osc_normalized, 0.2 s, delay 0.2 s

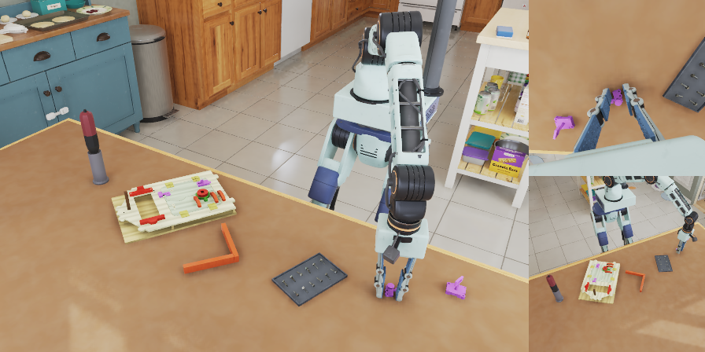R 595 282 22, -1 0 -100, 33 -94 -1, 29. Base. Camera 1342 433 773, -71 -45 -54, -54 84 0

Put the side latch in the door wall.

[0.000, 0.000, 0.006, -0.001, -0.003, -0.015, 0.82, 0.000, 0.000, 0.000]
